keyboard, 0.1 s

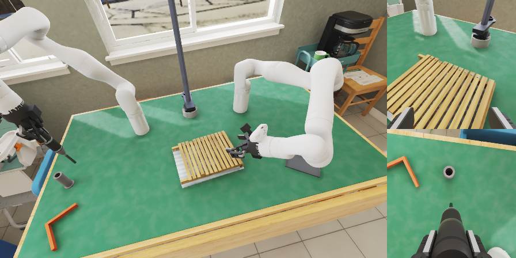R -631 448 453, -3 100 3, -32 -3 95, 36. L 119 614 483, -61 55 58, 69 0 72, 85. Camera 795, -7 72 69, 100 10 0

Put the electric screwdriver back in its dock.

R> a20 r1 s6 e6 x9
